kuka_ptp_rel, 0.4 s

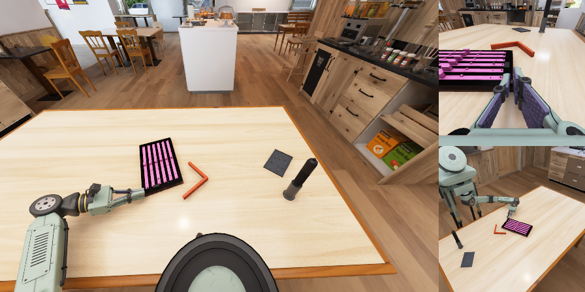R joints -111 63 83 84 45 99 89, 524 302 35, 35 -88 -31, -93 -36 0, 6. Torso joints 603. Base. Head -2 45. Camera 237 -3 575, 71 -2 -71, -4 -100 0

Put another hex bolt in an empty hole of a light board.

PTP_REL {A1 -1.19, A2 6.32, A3 -0.32, A4 8.66, A5 6.13, A6 -4.34, A7 -5.68}
GRIP(3.5)
